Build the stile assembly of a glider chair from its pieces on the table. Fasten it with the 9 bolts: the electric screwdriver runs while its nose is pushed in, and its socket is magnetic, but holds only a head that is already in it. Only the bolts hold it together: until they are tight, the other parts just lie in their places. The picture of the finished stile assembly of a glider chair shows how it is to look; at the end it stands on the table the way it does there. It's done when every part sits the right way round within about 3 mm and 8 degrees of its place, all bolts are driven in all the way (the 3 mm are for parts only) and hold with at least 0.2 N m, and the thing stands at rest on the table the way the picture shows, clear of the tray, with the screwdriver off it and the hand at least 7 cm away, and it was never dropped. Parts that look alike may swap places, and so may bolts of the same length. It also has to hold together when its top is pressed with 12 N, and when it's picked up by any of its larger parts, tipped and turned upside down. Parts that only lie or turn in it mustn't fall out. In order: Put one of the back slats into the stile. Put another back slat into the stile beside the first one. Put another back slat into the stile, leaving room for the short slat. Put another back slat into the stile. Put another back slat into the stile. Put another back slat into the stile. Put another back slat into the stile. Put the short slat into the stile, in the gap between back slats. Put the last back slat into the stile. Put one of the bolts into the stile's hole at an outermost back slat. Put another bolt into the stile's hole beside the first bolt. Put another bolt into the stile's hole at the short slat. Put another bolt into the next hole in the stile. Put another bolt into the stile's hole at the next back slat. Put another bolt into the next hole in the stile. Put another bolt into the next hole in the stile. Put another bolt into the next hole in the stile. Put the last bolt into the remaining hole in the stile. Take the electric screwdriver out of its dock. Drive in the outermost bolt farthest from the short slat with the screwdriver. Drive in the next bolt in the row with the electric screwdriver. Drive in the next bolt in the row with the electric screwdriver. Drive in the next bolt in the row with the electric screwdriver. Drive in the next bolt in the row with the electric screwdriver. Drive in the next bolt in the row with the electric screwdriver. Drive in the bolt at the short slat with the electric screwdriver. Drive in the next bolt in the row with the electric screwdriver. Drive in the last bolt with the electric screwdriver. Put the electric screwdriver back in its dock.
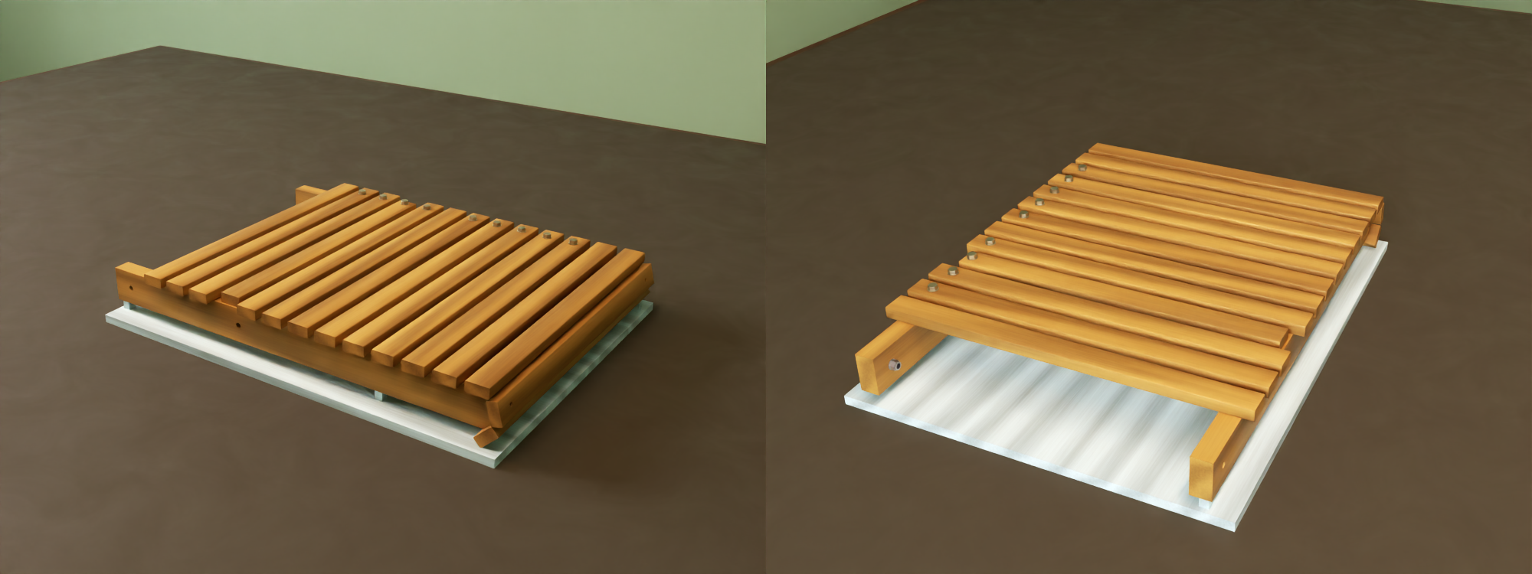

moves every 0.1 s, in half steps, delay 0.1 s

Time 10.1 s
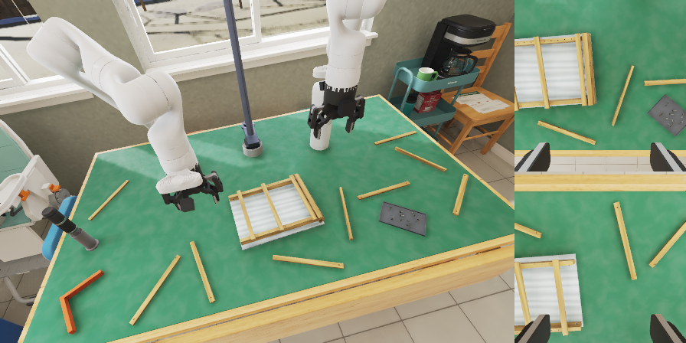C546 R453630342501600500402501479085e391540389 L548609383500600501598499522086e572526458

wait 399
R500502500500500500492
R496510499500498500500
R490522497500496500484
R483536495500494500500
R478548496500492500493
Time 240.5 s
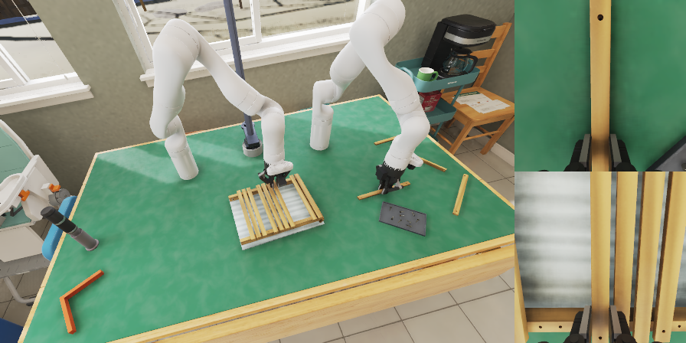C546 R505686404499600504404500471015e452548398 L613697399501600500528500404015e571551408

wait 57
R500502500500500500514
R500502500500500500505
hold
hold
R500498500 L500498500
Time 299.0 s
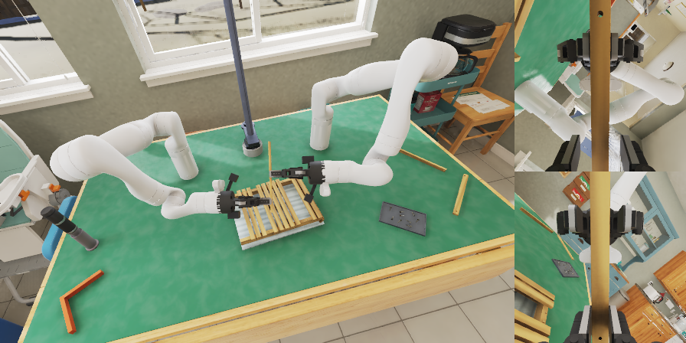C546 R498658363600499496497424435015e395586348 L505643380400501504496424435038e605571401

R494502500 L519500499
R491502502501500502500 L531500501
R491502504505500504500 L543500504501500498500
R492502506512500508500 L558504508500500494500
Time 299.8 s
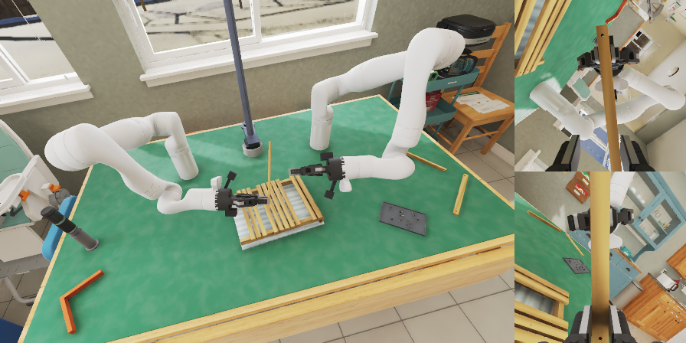C546 R496660366599509496503435424015e396578351 L523645382400509503491425435038e612567409

R515514529539506530500 L576518526500502479500
R515512527537508529500 L570518526500502479500
R514512525535510529500e531428559 L570518524500502479500
R514512525535512529500e510440553 L567518527500502479504
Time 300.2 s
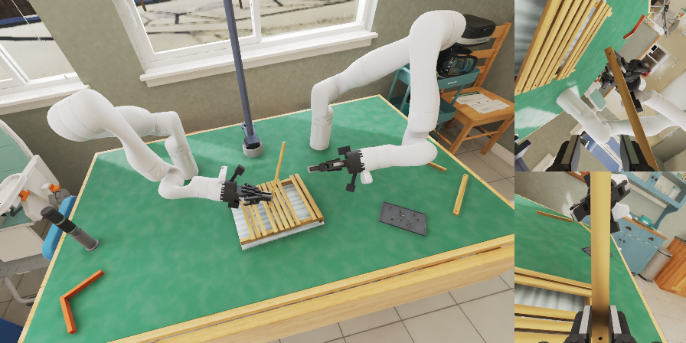C546 R499663372595530497509460409015e404564361 L539649387403524503480427435038e613559418

R513512527536514527500 L568516526500500479500
R511512526534516526500e516448554 L566514523500500479500
R513512527532516528500 L567514519502502480500
R513512529530516527500 L565514521501502482497
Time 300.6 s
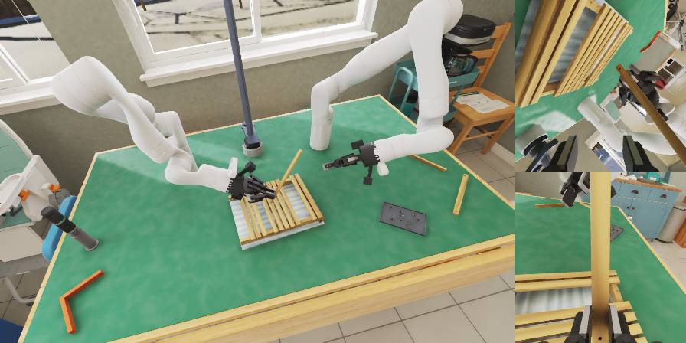C546 R502665377588548498505487401015e407552371 L553652393407537502470431434042e613554425

R511512526530520527500 L566514523500500479500
R511514526532522528500 L566514525500500479500
R513514527531524530500 L568514526500502479500
R511514526529524529500 L570516526502502480500
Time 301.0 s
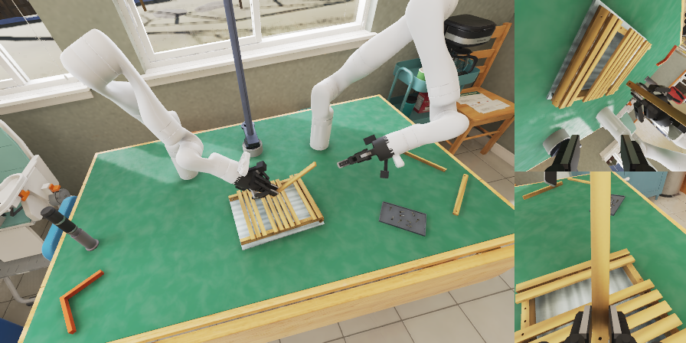C546 R505668383577564499491509401015e412544382 L567655397414550502461436434039e612549430

R511512526527526530500 L572516525500500479500
R513514527527528530500 L572516525500500479500
R517512528524532532500 L576516526500500477500
R515514529524536534500 L582516527501500475500
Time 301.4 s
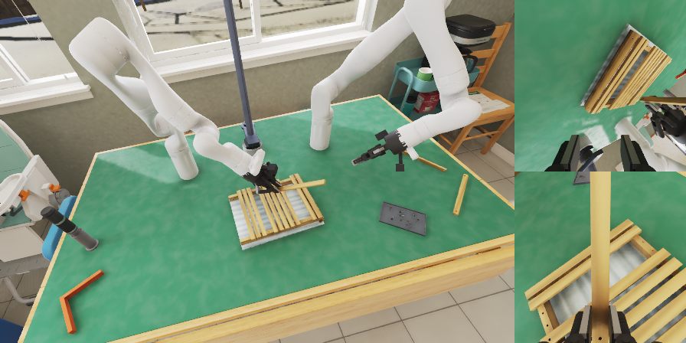C546 R507671388561579501468525409015e416541387 L582658403422562502452442434039e612547435

R515516534523538536500 L589518530499500475500
R513518533523540538500 L591522532501500475500
R513516533521542537500e581502538 L589524532501500473500
R513516535516544538500 L587522531500500471504
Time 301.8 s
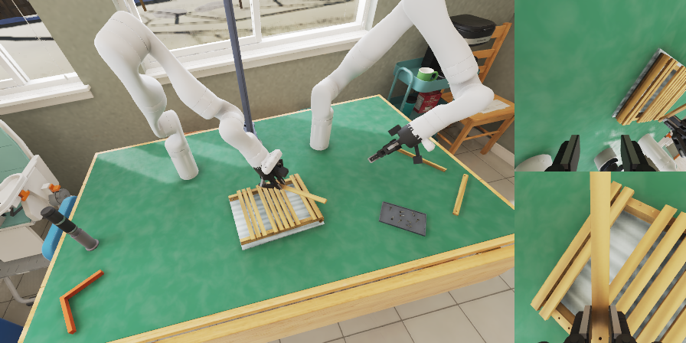C546 R510675395539592502438528427015e428541392 L600662409434575502443451434039e612544439

R515516535512546537500 L591520532500500471500
R513516533510544538500e584526526 L595520533500500471500
R511516526507538533500e571534506 L596520534500498471500
R511514520505530526500 L597520532500498471500
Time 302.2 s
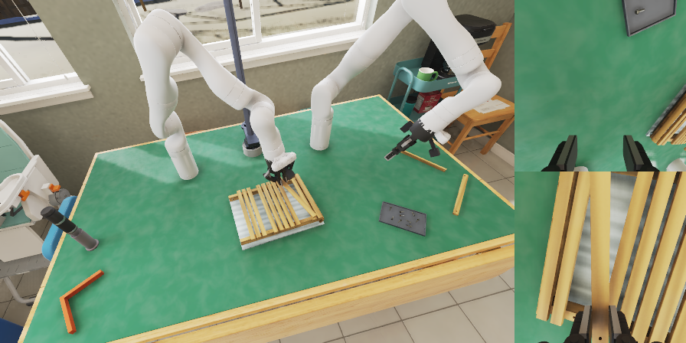C546 R513678402514599504412515454015e445544400 L619666416450587502434463434042e611543443

R508510515501522519500e540526497 L597518532500500471497
R505506510501514513500 L596518534500500471500
R501502504500508506500 L598520536498498470500
R500502500 L598522534498498470500
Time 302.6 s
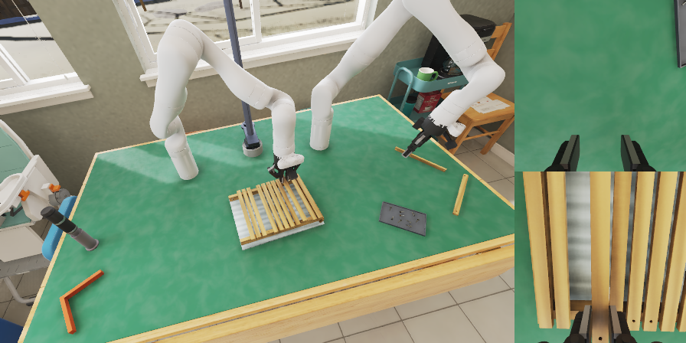C546 R515680406500600504405501470015e455549399 L640670423469595501429477434040e612542445

L598520534500500471500
L593516531499500473500
L582514527499498475500
L566512523500498479500
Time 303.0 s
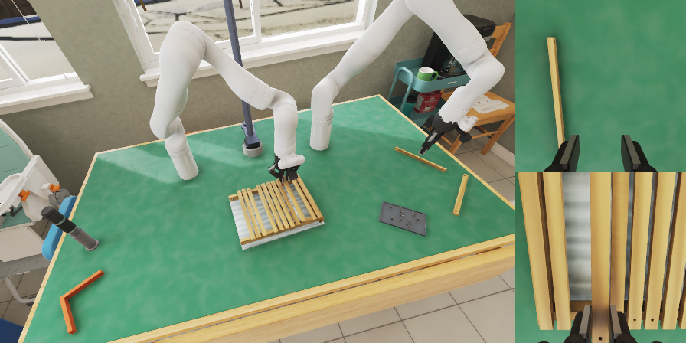C546 R515680406499600505404501472015e455550399 L660674430488599500426491433039e615543447

L546512515500500485500
L532510511499500489500
L515506504500500494500
L504502501
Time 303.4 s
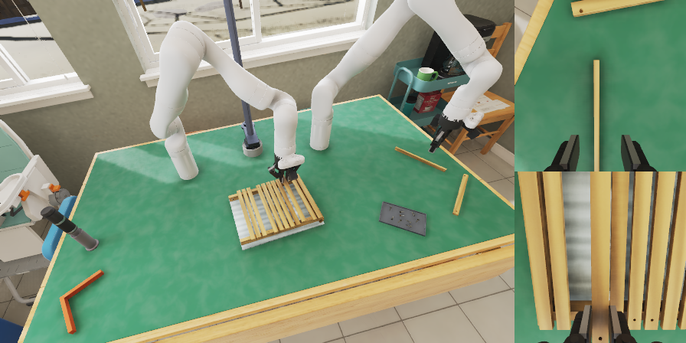C546 R515680406499600505404501472015e455550399 L671677434499600499426499433039e617544448

hold
hold
hold
hold
hold
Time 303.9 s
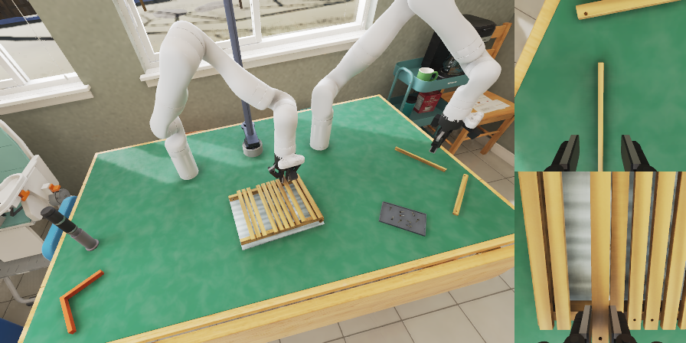C546 R515680406499600505404501472015e455550399 L672677434500600499426500433039e616544448

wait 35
L499504502500500500494
R500502500 L496508507
R502506501 L490520512500500500488
R501510502 L485530515
R501512504 L481540517
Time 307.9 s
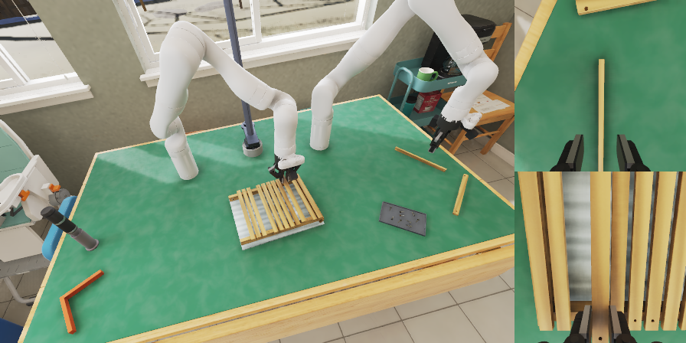C546 R515681406499600505404501472015e456550399 L671679435500600499426500433026e617544448

R499514504502500501500 L479546523
R497514503 L481548524
R498514501 L484546520
R499512502 L488538513
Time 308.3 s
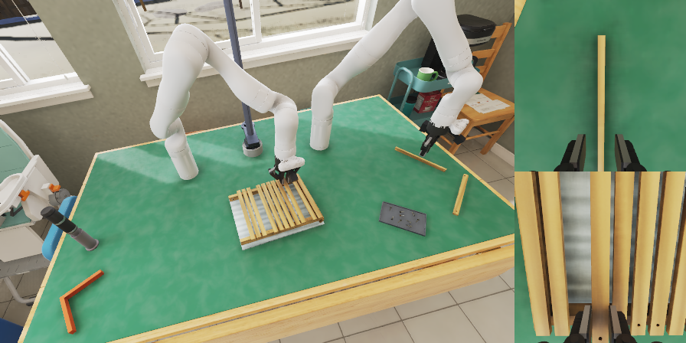C546 R515683406499600506404501472015e457551398 L667688440500600499426500433028e621546449

R501510502 L491528508500500500503
R501506502 L497520503
R500504500 L498514501
R500504500 L500508500500500500495
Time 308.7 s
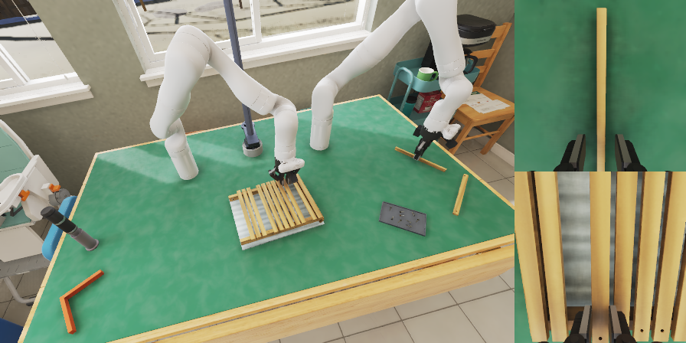C546 R515685407499600505404501472015e458552398 L665695442500600499426500433031e624549449

hold
hold
L501500498500500500470
hold
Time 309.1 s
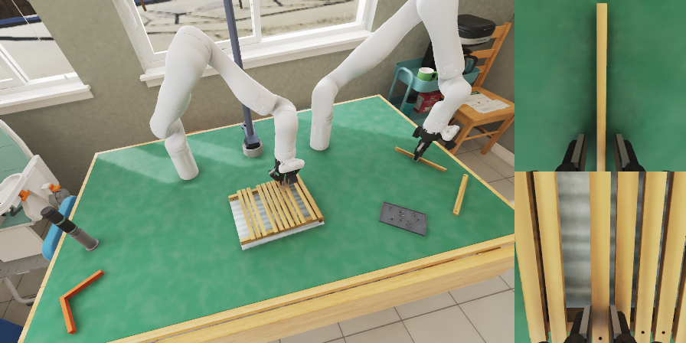C546 R515686407499600505404501472015e458552398 L665696442500600499426500433027e625549449

hold
hold
hold
hold
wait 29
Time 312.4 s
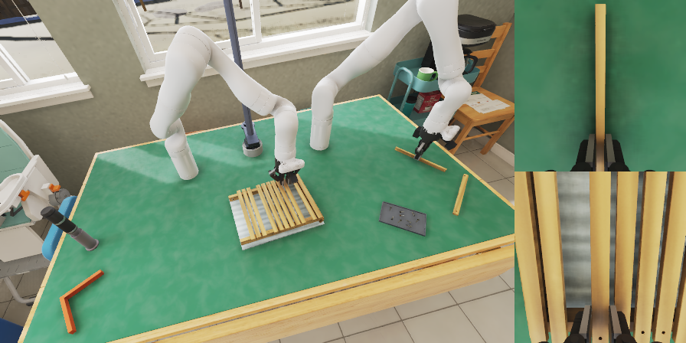C546 R515686407499600505404501472015e458552398 L665696442500600499426500433007e625549449

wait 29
R500502500500500500514
R500502500500500500505
hold
hold
hold
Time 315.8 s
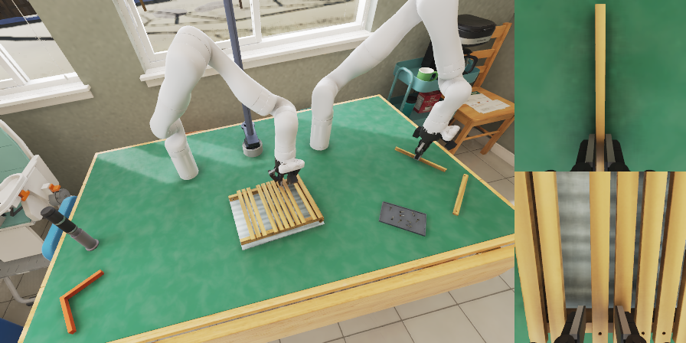C546 R515686407499600505404501472019e459553398 L665696442500600499426500433007e625549449

hold
R500496500 L500496500
R500492500 L500490500
R498484499500500500503 L500480500e482488497
R492476498499500498500 L497472497
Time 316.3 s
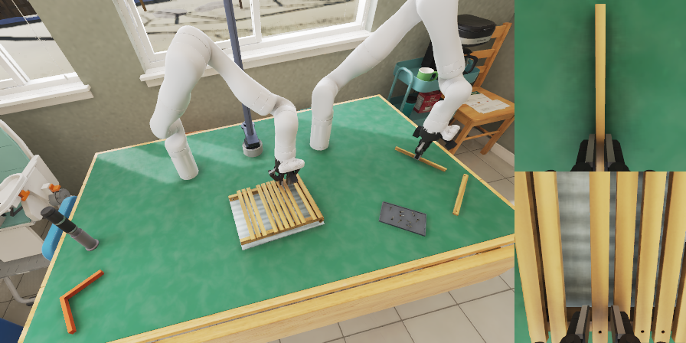C546 R515685407499600505404501472020e458552398 L665695442500600499426500433007e624549449

R487464494495500495507 L490464493499494502500
R482452491493500490500 L477460487498488506500
R472440488491500487504 L459458482497482510500
R463432483488500484500 L441462479498476514500
